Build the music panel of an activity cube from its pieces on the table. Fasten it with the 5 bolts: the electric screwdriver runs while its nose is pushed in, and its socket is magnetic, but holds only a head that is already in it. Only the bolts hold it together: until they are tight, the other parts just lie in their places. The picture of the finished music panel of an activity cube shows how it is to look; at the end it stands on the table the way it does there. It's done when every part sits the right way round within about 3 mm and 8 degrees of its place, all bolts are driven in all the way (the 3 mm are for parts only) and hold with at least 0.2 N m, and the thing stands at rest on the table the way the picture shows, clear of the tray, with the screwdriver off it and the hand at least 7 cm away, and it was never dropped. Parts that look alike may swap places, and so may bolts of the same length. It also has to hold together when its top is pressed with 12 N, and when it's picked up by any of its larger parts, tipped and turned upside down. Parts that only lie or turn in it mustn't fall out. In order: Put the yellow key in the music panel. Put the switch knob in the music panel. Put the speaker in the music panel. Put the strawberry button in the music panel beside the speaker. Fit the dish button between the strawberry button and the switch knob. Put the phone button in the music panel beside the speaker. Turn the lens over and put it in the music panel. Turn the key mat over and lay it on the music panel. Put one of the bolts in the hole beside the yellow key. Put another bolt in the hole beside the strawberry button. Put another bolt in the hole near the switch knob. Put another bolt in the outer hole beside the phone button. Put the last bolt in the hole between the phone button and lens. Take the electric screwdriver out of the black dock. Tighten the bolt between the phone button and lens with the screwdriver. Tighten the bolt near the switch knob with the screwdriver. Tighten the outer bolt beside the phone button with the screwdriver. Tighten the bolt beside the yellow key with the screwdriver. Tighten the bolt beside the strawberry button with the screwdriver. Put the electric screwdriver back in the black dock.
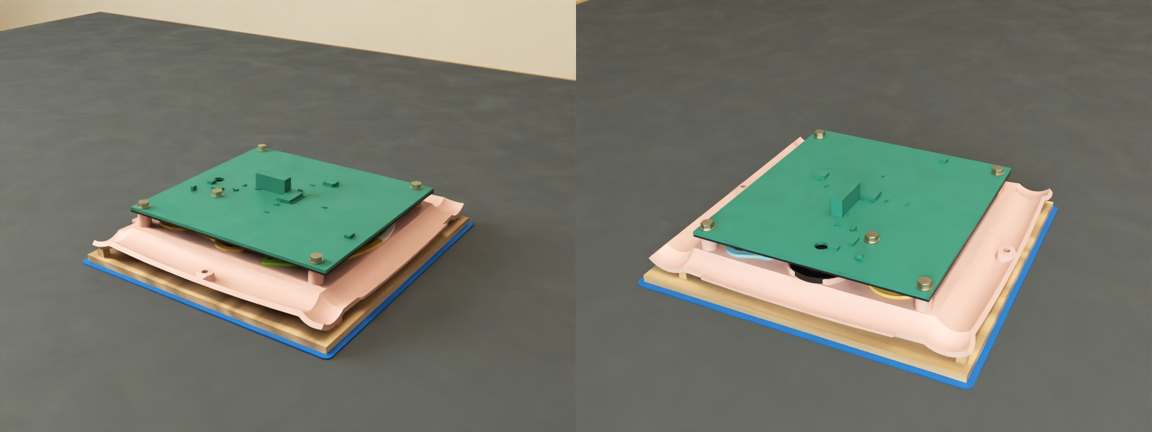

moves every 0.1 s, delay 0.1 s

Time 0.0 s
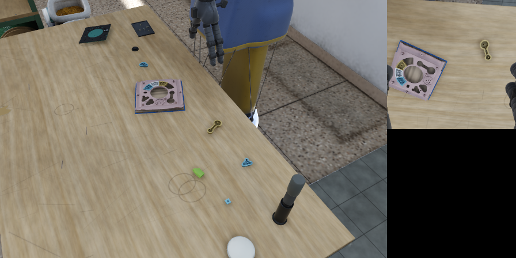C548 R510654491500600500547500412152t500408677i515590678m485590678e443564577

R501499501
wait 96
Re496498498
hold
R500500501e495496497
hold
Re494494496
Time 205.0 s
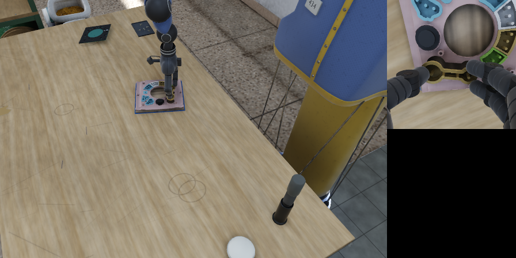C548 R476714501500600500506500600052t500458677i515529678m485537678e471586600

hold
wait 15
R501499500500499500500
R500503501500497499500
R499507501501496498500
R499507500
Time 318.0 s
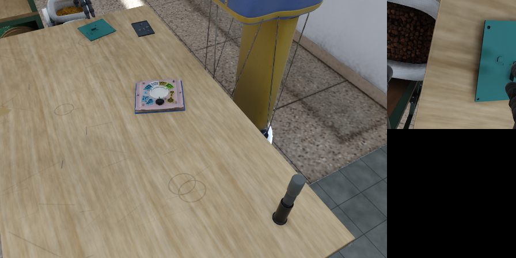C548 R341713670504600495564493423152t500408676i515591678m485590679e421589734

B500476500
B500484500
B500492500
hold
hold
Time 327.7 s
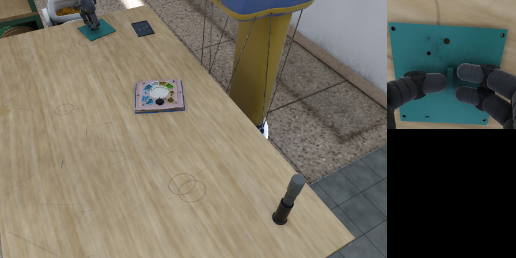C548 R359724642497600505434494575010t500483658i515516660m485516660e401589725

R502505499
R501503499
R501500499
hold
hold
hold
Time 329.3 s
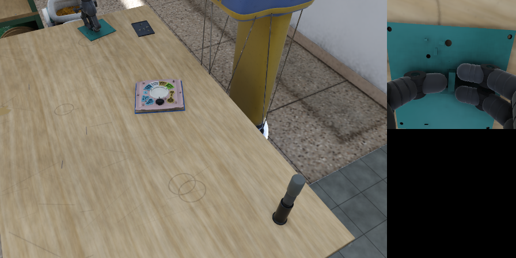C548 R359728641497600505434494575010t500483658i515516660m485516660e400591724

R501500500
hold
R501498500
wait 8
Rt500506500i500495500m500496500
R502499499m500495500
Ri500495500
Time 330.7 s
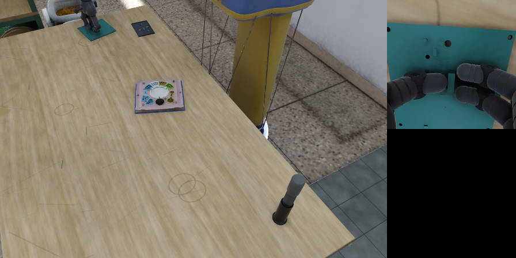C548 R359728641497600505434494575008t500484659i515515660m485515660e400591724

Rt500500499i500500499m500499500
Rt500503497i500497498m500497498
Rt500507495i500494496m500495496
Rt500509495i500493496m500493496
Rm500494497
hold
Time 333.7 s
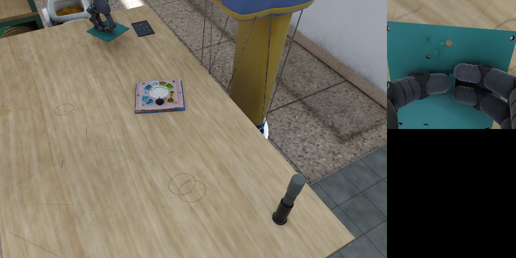C548 R387709606496600503415495553002t500487658i515512659m485512659e390584705

R530497461499492499500
R530497460499493499500e487498460
R530497460499493499500e487485452
R529497460500492500500e489486451
R528498461500492500500
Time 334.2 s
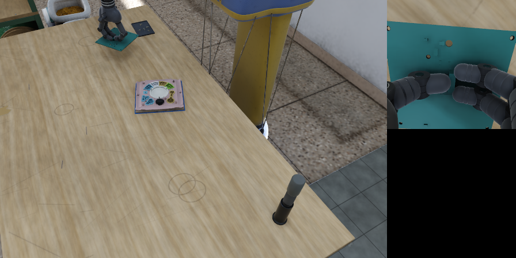C548 R403709584497600502408496540002t500487658i515512659m485512659e381581680

R527499463500493499500
R528499462499493499500e495503457
R530500461499492499500
R530499461499492499500
R532499463500492499500
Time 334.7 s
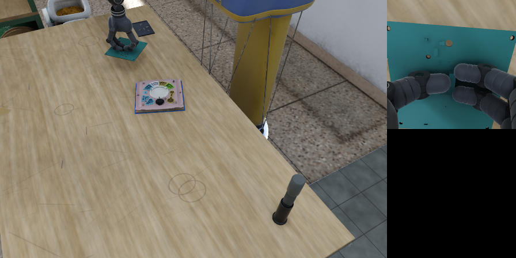C548 R419709562498600501403497526002t500487658i515512659m485512659e378581653

R532499464500493500500t500507496e502503454
R532500463499493500500
R532499463499492499500i500494497
R532499463500492499500
R532501464500493499500e511493449
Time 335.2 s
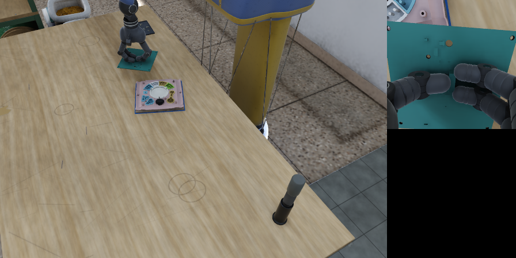C548 R436709542498600501401498511002t500487658i515512659m485512659e379584625

R532499462499493499500e514481447
R530498462499493500500
R530501463499493500500
R527502466499494499500
R523502470500494499500
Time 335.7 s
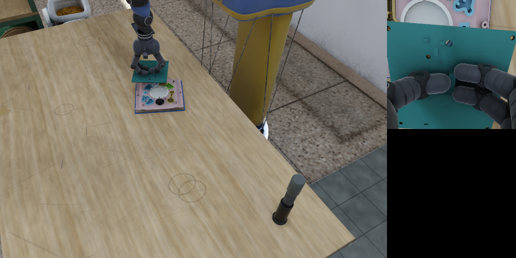C548 R453710521499600500400499498002t500487658i515512659m485512659e387580596

R520505475500494500500
R515507482499495500500
R509506490499497500500
R504502496
hold
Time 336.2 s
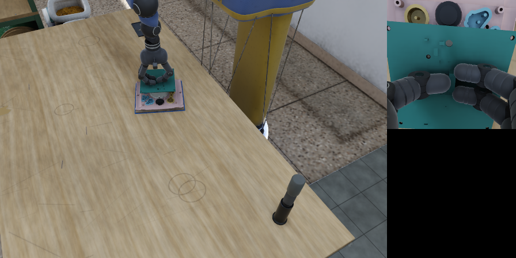C548 R460714511500600500401500489002t500487658i515512659m485512659e393584583

hold
R501499500m500493496
Re500498500
hold
hold
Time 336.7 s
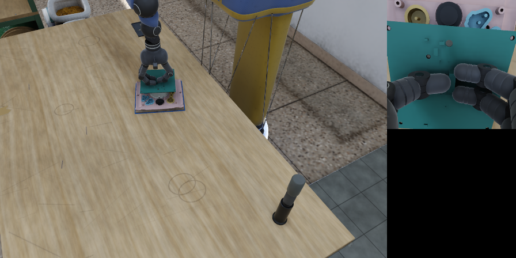C548 R460714511500600500401500489002t500487658i515512659m485512659e394584582

R502502501
R502505501
R502507500
R503507500
R502504500
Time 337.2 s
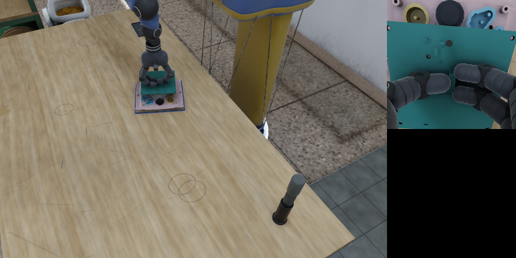C548 R461716511500600500401500490002t500487658i515512659m485512659e394585582

hold
hold
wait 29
Ri500494498
hold
hold
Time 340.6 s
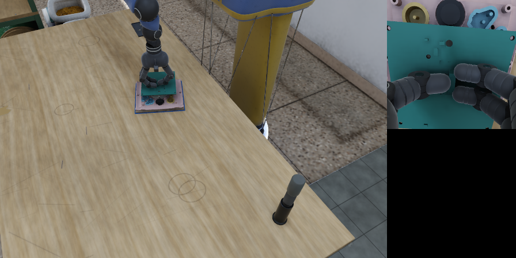C548 R461718511500600500401500490002t500487658i515512659m485512659e394586582

hold
Ri500494497
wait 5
R502499498501499499500
R502499494502499498500
R501500491502499497500
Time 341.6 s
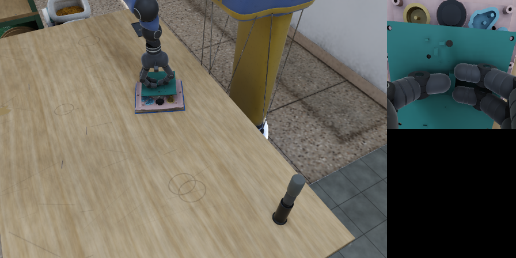C548 R461718511501600501401501489002t500487658i515512660m485512659e394586582

R500500490502499496500
R500499491501499496500
R501499492501499497500
R502499494500499497500
R503499494500498496500
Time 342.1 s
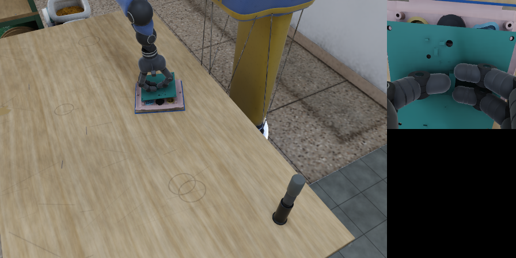C548 R461718506507600504401508487002t500487658i515512660m485512659e395588581

R502500495500498496500
R502501495500499497500
R502500497500499498500
Ri500493496
hold
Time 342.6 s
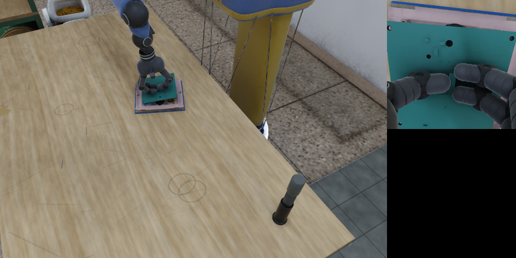C548 R462719504513599504402514484002t500487658i515512660m485512659e394590582

hold
hold
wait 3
R501499500501500500500
hold
hold
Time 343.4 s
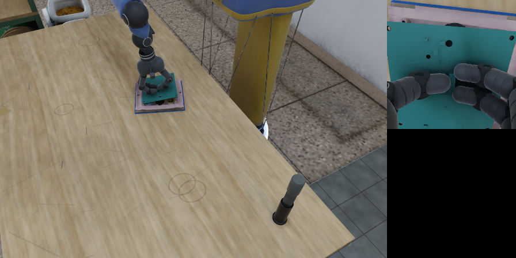C548 R462719504514599504402514484002t500487658i515512660m485512659e394590582

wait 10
R501499499499501500500
hold
R500500500
R501501500
R501501499
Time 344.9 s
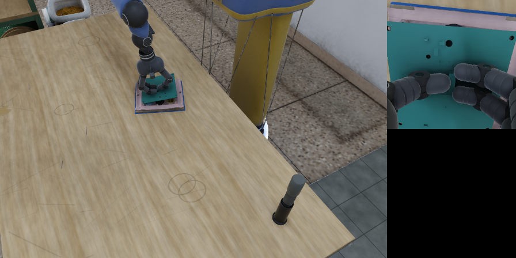C548 R461719504514599503402514485002t500487658i515512660m485512659e394590582

R501500497
R501499497
R501499497
hold
R500499499m500494497
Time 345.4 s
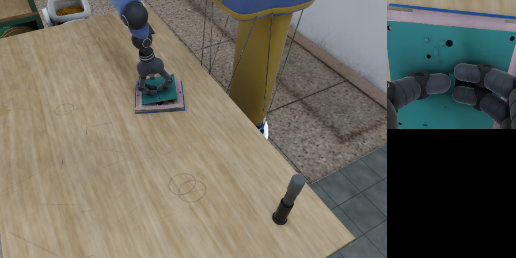C548 R461720503514599504402514485002t500487658i515512660m485512659e394590581

R499499500
hold
R500500500
R500500500
R501500499500501503500
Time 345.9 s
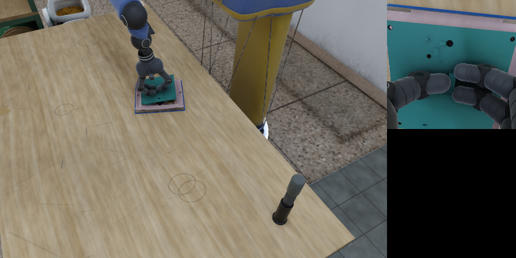C548 R461720503514599503402514485002t500487658i515512660m485512659e394591582

R503501499499502505500
R504502500499502506500
R504502500499502506500
R505502500499501506500
R504502500500500505500t500507497
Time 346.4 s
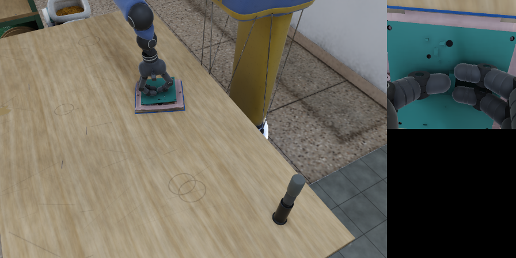C548 R461721503507600502401507488002t500487658i515512660m485512659e396590578

R503501500500500503500
hold
hold
hold
Rt500507496
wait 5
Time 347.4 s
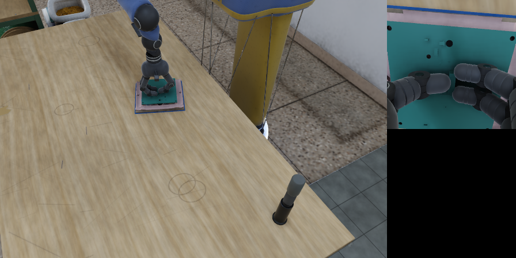C548 R462722503501600501401501488002t500487658i515512660m485512659e398590575

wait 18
R501499500
hold
R501498501
hold
R501499500
hold
R501500500
hold
hold
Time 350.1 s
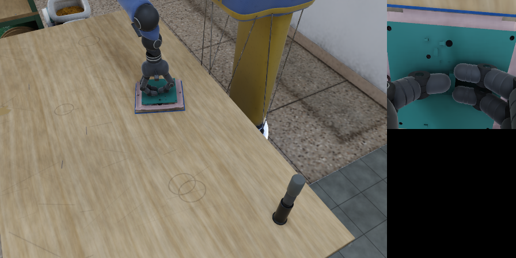C548 R462722503501600501401501488003t500486658i515513660m485513659e398590576

hold
hold
hold
hold
hold
hold
hold
hold
hold
hold
hold
hold
hold
hold
hold
hold
hold
Rt500505497i500495497m500495497
Rt500502499i500498499m500498499
Rt500499500i500501500m500501500
Rt500498500i500502500m500502500
Rt500497500i500503500m500503500
Rt500497500i500503500m500503500
hold
hold
hold
Rm500501500
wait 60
R501498499
R501493499
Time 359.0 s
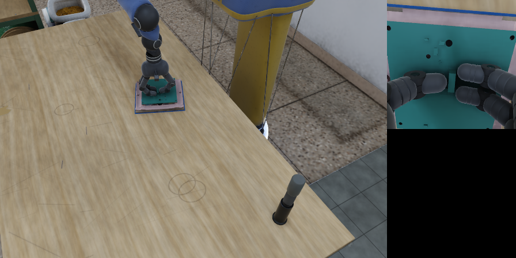C548 R462722503501600501401501488011t500483658i515516660m485516659e398590576

R501487499t500499500
R501483499m500500501
R501482499
R501483500i500501500
R501487501
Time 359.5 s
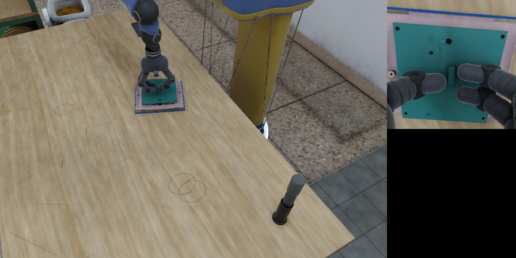C548 R461715503501600501401501488012t500482658i515516660m485517660e397585576

R501493501
hold
hold
hold
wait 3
B500504500
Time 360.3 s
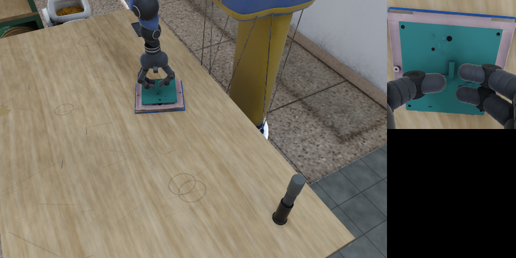C548 R461712503501600501401501488012t500482658i515517660m485517660e397583577

B500515500
R502499498 B500525500
B501526500
B501516500
hold
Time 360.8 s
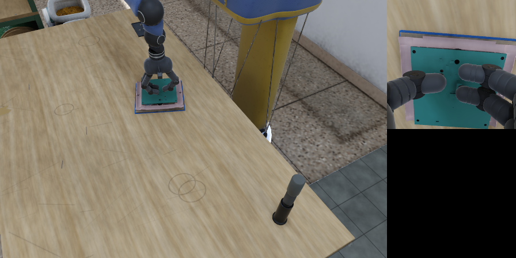C548 R467712493501600502401501488012t500482658i515517660m485517660e401583568

hold
hold
hold
hold
hold
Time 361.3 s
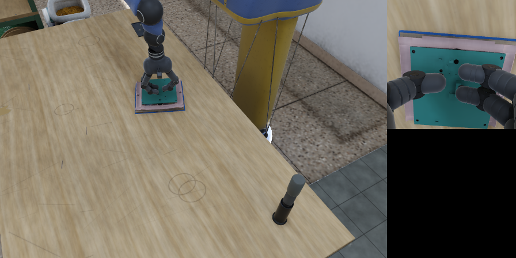C548 R466712494501600501401501488012t500482658i515517660m485517660e401583568

hold
hold
hold
hold
hold
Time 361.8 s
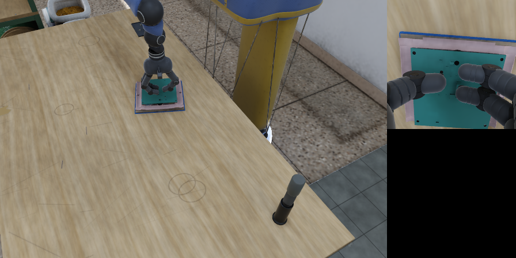C548 R466712494501600501401501488012t500482658i515517660m485517660e401583568

hold
hold
hold
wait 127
R500498506500501500500
R497498514500503500500
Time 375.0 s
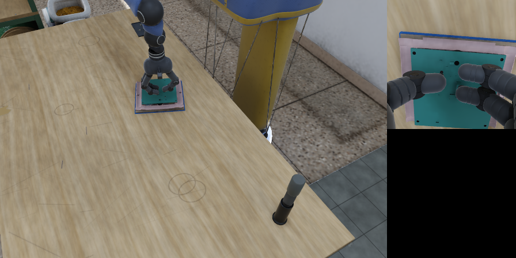C548 R466712494501600501401501488012t500482658i515517660m485517660e401583568

R495497523500506500500
R493497532500508500500
R492497539500509500500
R491497543500510500500
R490497545501511500500
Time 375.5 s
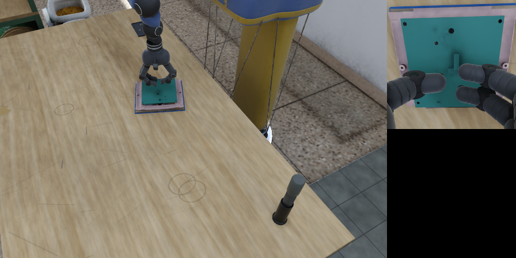C548 R462711509501600500400501500012t500482658i515517660m485517660e395583581

R490498546501511500500
R492497546501510500500
R493496546501510500500e488496543
R492495546501511500500
R491494546500511501500
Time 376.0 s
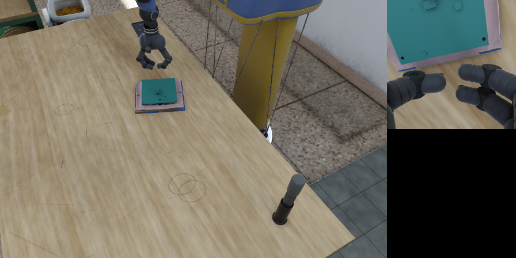C548 R457710532501600500402501519012t500482658i515517660m485517660e386582604

R491495546500511500500
R490494546501511500500
R490497547501511500500e496497552
R491500546501510500500
R492499545501510500500
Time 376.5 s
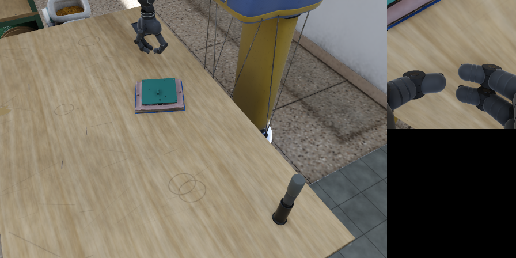C548 R452707559501600500408501539012t500482658i515517660m485517660e382580633

R493497544501511500500
R494498545501511500500e506498557
R493498546501511501500
R493497546501511500500
R492496545500511500500e517498569
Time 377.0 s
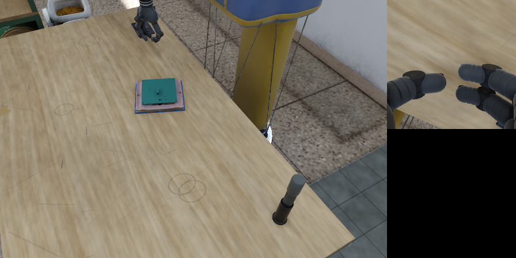C548 R446707587501600500419500559012t500482658i515517660m485517660e385581664

R492498546500510500500
R491497546501510501500i500499500
R494497535501508501500
R498497518501505500500e513498529
R499498507501502500500
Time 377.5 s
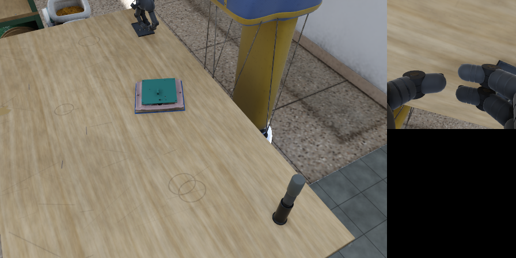C548 R442706610500600500431501573012t500482658i515517660m485517660e396580700

R499499504501501500500
R500499506500502500500
R500497507
R500498507500501501500
R499498507501502501500e506494510
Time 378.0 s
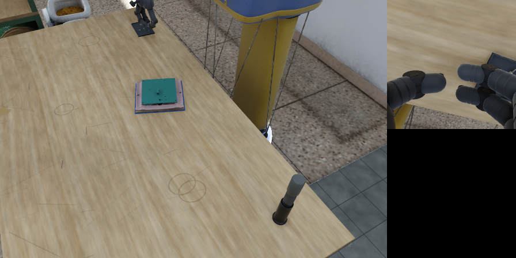C548 R441706615501600500435501576012t500482658i515516660m485517660e399580706

R499498506e505489508
R500499505500501500500e506488508
R502500505e504481503
R502498505500501500500e501469495
R499495506500502500500e500457489
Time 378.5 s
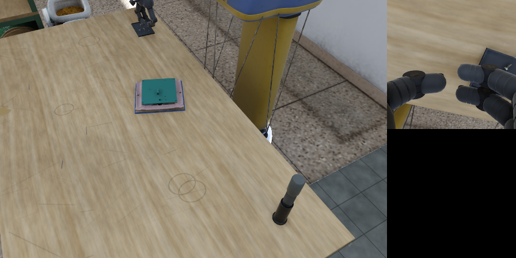C548 R440706619501600500437500577012t500482658i515516660m485517660e400574707

R497494513501504500500e506461501
R494496524500506500500
R493499534500508500500
R493497537500509500500
R493496535501509500500
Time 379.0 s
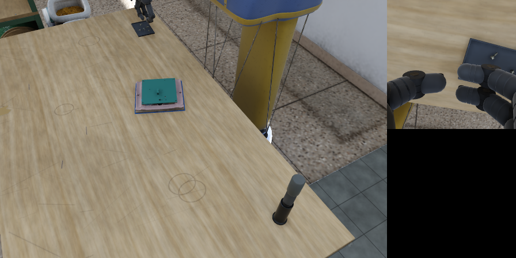C548 R437705630500600500444500583012t500482658i515516660m485517660e409563718

R493496533501508500500
R493496531501507501500
R494497529501507501500
R496498525501506500500
R497499519502504500500
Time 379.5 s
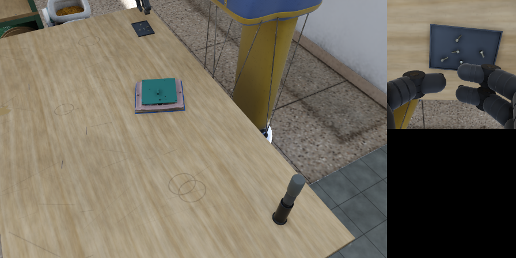C548 R433704648500600499457501590012t500482658i515516660m485517660e435578748

R499499509502502501500
hold
hold
hold
hold
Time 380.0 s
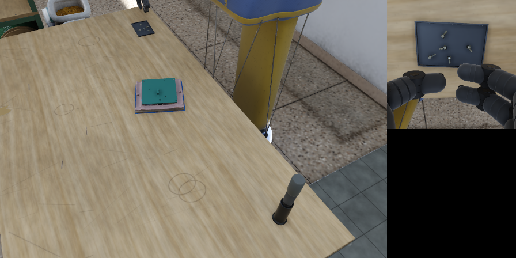C548 R432704653500600500461500592012t500482658i515516660m485517660e441582753

hold
hold
hold
hold
hold
